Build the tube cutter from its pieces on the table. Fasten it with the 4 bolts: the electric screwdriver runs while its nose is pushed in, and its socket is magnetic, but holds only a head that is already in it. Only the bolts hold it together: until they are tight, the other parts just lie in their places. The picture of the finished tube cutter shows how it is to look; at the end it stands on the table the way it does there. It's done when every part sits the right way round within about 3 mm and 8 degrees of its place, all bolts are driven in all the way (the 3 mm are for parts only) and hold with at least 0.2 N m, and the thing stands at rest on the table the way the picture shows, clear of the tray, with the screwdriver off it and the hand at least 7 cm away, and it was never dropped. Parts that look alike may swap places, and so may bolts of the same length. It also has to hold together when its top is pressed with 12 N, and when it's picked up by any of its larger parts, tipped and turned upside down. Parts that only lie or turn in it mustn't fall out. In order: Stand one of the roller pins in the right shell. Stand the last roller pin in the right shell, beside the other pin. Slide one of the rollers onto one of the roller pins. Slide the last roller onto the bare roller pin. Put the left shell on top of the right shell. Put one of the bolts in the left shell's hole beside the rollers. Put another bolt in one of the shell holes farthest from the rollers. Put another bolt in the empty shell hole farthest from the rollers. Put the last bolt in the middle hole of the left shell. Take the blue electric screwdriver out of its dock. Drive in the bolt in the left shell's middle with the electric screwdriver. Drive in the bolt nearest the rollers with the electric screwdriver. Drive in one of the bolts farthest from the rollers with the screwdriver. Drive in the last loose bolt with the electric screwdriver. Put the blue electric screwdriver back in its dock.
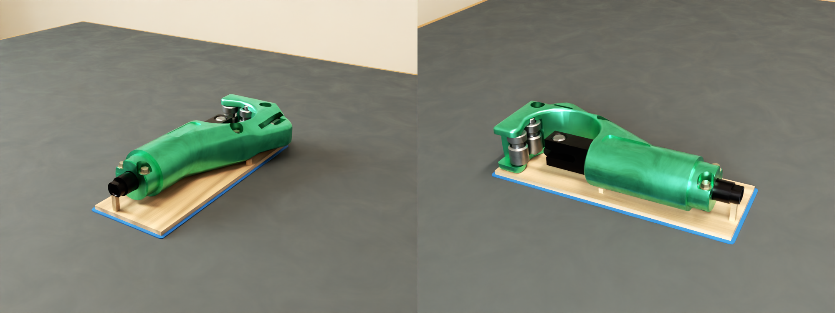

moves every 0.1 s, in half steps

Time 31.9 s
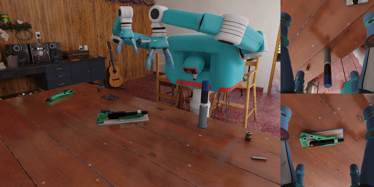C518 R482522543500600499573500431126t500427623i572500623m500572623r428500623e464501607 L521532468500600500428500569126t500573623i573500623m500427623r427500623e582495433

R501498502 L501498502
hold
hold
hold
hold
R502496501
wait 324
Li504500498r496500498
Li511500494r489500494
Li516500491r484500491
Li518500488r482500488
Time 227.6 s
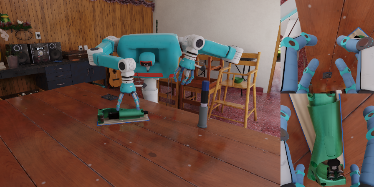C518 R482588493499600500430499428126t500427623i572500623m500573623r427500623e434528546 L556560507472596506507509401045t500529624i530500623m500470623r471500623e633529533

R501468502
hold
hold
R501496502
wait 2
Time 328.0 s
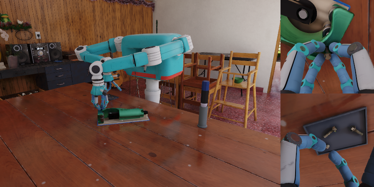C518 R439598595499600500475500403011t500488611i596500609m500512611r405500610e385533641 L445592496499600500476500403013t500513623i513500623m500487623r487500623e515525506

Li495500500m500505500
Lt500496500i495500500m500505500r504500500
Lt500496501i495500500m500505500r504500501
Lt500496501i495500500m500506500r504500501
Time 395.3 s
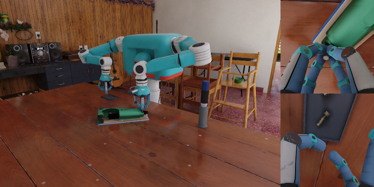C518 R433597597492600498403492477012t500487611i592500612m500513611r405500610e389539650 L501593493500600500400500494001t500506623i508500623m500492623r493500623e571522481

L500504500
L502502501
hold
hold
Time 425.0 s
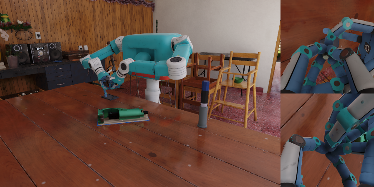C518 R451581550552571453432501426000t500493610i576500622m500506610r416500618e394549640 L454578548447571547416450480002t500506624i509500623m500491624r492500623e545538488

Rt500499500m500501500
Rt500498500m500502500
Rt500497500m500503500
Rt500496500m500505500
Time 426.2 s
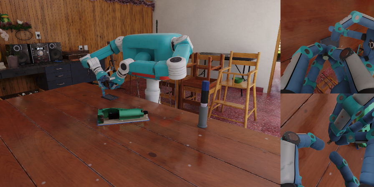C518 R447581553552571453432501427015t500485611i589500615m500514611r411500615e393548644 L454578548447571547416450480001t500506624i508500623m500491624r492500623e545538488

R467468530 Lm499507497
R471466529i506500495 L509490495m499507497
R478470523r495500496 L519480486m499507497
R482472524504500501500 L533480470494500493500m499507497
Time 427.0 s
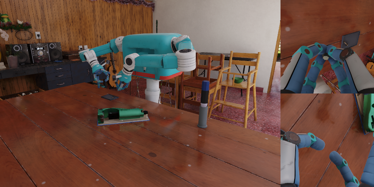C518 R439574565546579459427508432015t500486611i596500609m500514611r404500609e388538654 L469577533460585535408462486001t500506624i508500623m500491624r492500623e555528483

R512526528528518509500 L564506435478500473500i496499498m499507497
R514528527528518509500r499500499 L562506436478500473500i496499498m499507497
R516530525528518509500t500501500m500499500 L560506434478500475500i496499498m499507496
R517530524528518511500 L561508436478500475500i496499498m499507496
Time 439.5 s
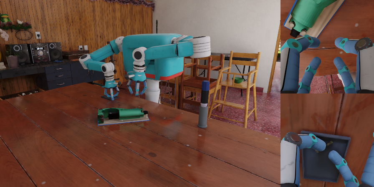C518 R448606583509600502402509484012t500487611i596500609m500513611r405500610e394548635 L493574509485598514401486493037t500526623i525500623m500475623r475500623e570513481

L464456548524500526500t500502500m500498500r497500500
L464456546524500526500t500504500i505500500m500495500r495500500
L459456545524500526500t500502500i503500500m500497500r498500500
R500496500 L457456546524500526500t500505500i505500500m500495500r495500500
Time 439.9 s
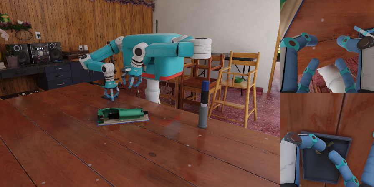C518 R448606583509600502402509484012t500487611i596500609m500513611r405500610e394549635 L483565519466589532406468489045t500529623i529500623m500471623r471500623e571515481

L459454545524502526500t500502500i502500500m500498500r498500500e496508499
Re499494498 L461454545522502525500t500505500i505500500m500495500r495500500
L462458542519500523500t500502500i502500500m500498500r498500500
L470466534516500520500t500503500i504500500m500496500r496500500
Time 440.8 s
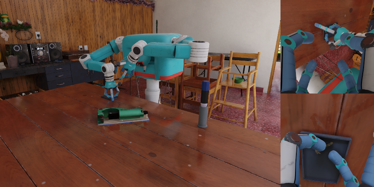C518 R448606583509600502402509484012t500487611i596500609m500513611r405500610e394548635 L472554531449571548415451481058t500536623i536500623m500464624r464500624e568519481

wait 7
R502498501
R501502502
R501504502
R500504500
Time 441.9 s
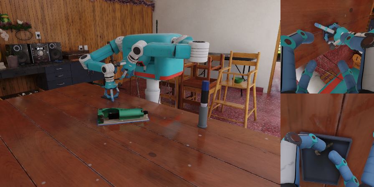C518 R448607583509600502402509484012t500487611i596500609m500513611r405500610e394548635 L472554531449571548415451481058t500536623i536500623m500464624r464500624e568519481

R500504500
R501504502
R502502501
R502502499
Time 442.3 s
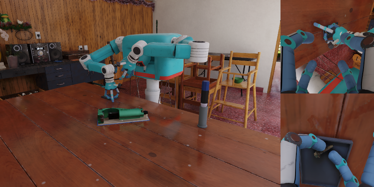C518 R448609583509600502402509484012t500487611i596500609m500512611r405500610e395549635 L472554531449571548415451481058t500536623i536500623m500464624r464500624e568519481

R501502502
R501496502m500501501
hold
Rm500502501
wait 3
Rt500501500m500501501r498500498
R500498500t500505500m500496501
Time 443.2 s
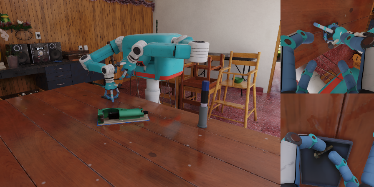C518 R448609583509600502402509484011t500488611i596500609m500512611r406500610e395549635 L472554531449571548415451481058t500536623i536500623m500464624r464500624e568519481

R500500500t500505500
Rt500505500m500496501
Rt500505500m500496501
Rt500502499m500500501
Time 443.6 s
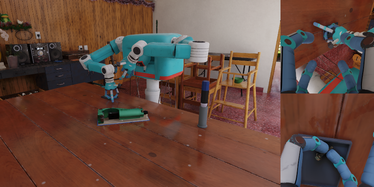C518 R448609583509600502402509484001t500493612i596500609m500508611r406500610e395549635 L472554531449571548415451481058t500536623i536500623m500464624r464500624e568519481

Rt500502498i499500501m500497498r499500499
Rt500503497i497500502m500495496r501500501
Ri496500504r502500502
Ri496500504m500495497r502500502
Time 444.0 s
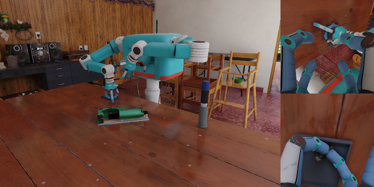C518 R448609583509600502402509484000t500494611i593500611m500507610r407500612e395549635 L472554531449571548415451481058t500536623i536500623m500464624r464500624e568519481

Rt500504498i495500504m500494497r503500502
R502494501t500504497m500493496r504500503
R502490501t500505496i496500503r504500503
R500484500i498500501m500492494r506500504
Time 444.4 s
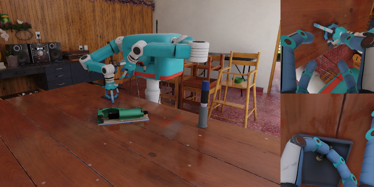C518 R448608583509600502402509484000t500494611i587500616m500507611r411500615e395549635 L472554531449571548415451481058t500536623i536500623m500464624r464500624e568519481

R500480500i499500501
R500478500t500505497r505500503
R500480500i501500499r505500503
R501486502
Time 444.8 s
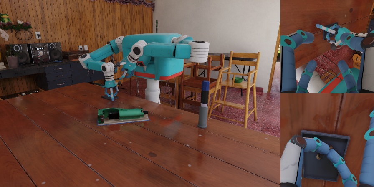C518 R448605583509600502402509484000t500495611i585500618m500507611r417500619e394547635 L472554531449571548415451481058t500536623i536500623m500464624r464500624e568519481

R501490502m500491494r504500502
Ri502500499
Rm500491493r502500501
R502496501r502500501
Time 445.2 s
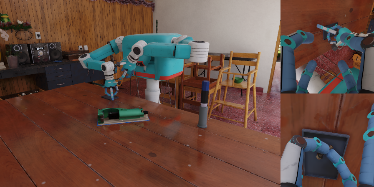C518 R448604583509600502402509484000t500495611i583500619m500507611r421500621e394547634 L472554531449571548415451481058t500536623i536500623m500464624r464500624e568519481

Rr502500501
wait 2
Rr501500500
Rt500504497
Rr501500500
hold
R500484500
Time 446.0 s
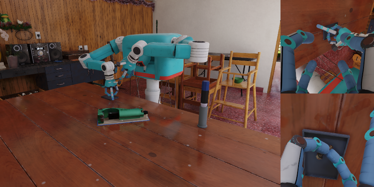C518 R448604583509600502402509484000t500495611i585500618m500507611r424500622e394547634 L472554531449571548415451481058t500536623i536500623m500464624r464500624e568519481

R500468500
R499460498500504500500
R501458496499512498500
R500462494499522498500
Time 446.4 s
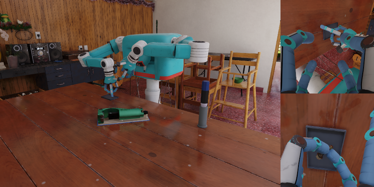C518 R448598583509600501401509487000t500495611i585500618m500507611r424500622e393543633 L472554531449571548415451481058t500536623i536500623m500464624r464500624e568519481

R499468490499530496500m500491492
R500476485498534494500
R500480485498536494500
R502482485498536494500
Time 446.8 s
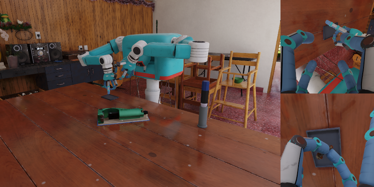C518 R448591580513599497402513513000t500495611i585500618m500507611r424500622e392542634 L472554531449571548415451481058t500536623i536500623m500464624r464500624e568519481

R502486485498536494500
R502488485500536494500
R500488485500536494500
R500490487500534494500
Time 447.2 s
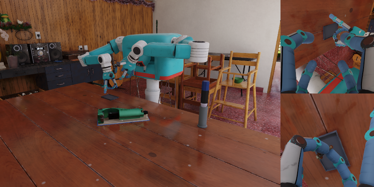C518 R448589576517598493410518540000t500495611i585500618m500507611r424500622e393544634 L472554531449571548415451481058t500536623i536500623m500464624r464500624e568519481

R500490487500534492500
R502488487500534492500
R502488487502536491500t500504498
R502490487502536491500
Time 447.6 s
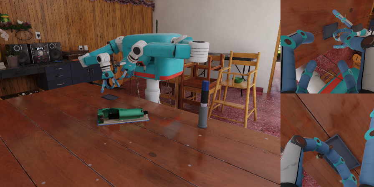C518 R448588574520597489423522559000t500495611i585500618m500507611r424500622e393545634 L472554531449571548415451481058t500536623i536500623m500464624r464500624e568519481

R500490487502534491500
R500490485502534491500m500490492
R500490487502534491500
R502488487504534491500
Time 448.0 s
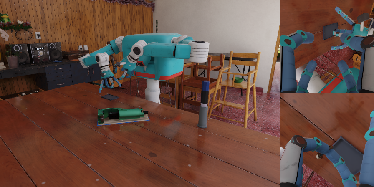C518 R448586570524596485446526580000t500495611i585500618m500507611r424500622e394547635 L472554531449571548415451481058t500536623i536500623m500464624r464500624e568519481

R502488485503534489500
R502490485503534489500
R500490487503534489500
R500488485503534489500
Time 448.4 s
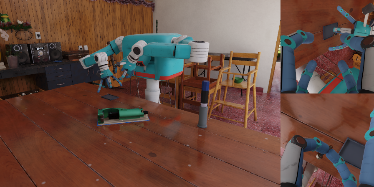C518 R449584566528594481471527592000t500495611i585500618m500507611r424500622e395549635 L472554531449571548415451481058t500536623i536500623m500464624r464500624e568519481

R500488485505534488500
R502488485505534488500
R502488485505534488500
R500488487504532486500
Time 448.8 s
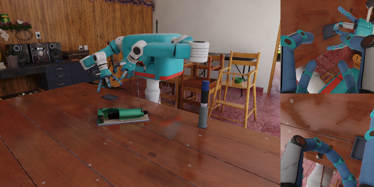C518 R449582563531592477499525597000t500495611i585500618m500507611r424500622e396551634 L472554531449571548415451481058t500536623i536500623m500464624r464500624e568519481

R502488487504532486500
R502488485504532486500
R502490485506532484500
R500492487506532484500m500490491
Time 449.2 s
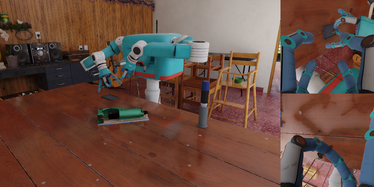C518 R449580559535589472525519595000t500495611i585500618m500507611r424500622e397553634 L472554531449571548415451481058t500536623i536500623m500464624r464500624e568519481

R500490487504532484500
R502492485503530482500
R504492484503530480500t500503498
R506494484501528477500
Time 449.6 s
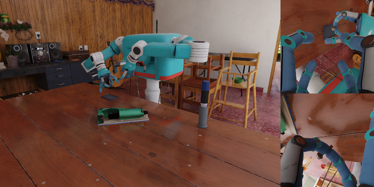C518 R450579555540585466549511586000t500495611i585500618m500507611r424500622e398556635 L472554531449571548415451481058t500536623i536500623m500464624r464500624e568519481

R506498486501526477500 L501498502
R506502486497522476500 L496504507
R508504485492518473500 L489512514
R507506490491510478500 L480526525500498500500
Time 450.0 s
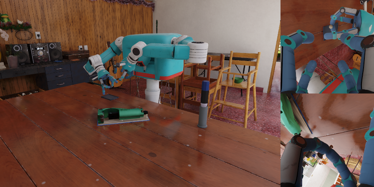C518 R451580552549576457565501576000t500495611i585500618m500507611r424500622e401562639 L471556533449571548415451482058t500536623i536500623m500464624r464500624e566520481

R507506494492504486500 L472538533
R503502497491502492500 L465548537
L461552538
L461550537
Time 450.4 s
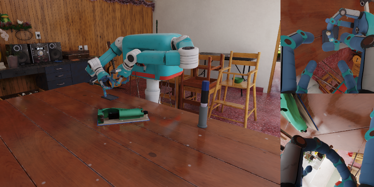C518 R452581551554569452566500575000t500495611i585500618m500507611r424500622e403566641 L465565539448571548415451481058t500536623i536500623m500464624r464500624e556526482

L463546536
L471536527
L480522518
L491510511
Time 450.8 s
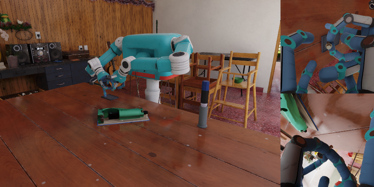C518 R452581551554570452566500575000t500495611i585500618m500507611r424500622e403566641 L457575546448571548415451481058t500536623i536500623m500464624r464500624e547532485

hold
hold
L502496501
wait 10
L499498502
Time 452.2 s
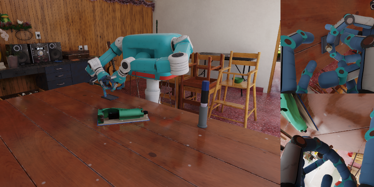C518 R452581551554570452566500575000t500495611i585500618m500507611r424500622e403566641 L456576547448571548415451481058t500536623i536500623m500464624r464500624e547533486

L493502506
L490504509
L492506509
L493506506
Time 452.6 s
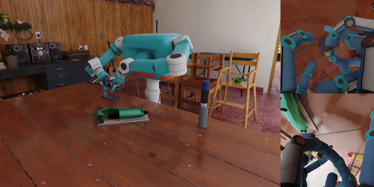C518 R452581551554570452566500575000t500495611i585500618m500507611r424500622e403566641 L454578548448571548415451481058t500536623i536500623m500464624r464500624e545534486

L497502505
hold
hold
Lt500495500i495500500m500506500r506500500
hold
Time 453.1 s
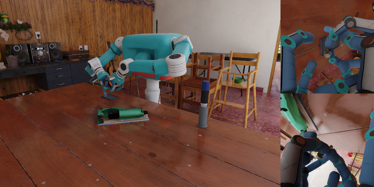C518 R452581551554570452566500575000t500495611i585500618m500507611r424500622e403566641 L454578548448571548415451481056t500534623i535500623m500465624r465500624e544535487

Rt500503499 Lt500495500i495500500m500506500r506500500
Lt500495500i495500500m500506500r506500500
Rm500490490 Lt500495500i495500500m500506500r506500500
Lt500495500i495500500m500506500r506500500
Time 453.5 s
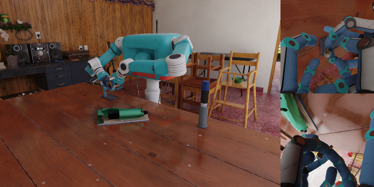C518 R452581551554570452566500575000t500495611i585500618m500507611r424500622e403566641 L454578548448571548415451481041t500527623i528500623m500473624r473500624e544535487

Lt500495500i495500500m500506500r506500500
Lt500495500i495500500m500506500r506500500
Lt500495500i495500500m500506500r506500500
Lt500495500i494500500m500506499r506500499
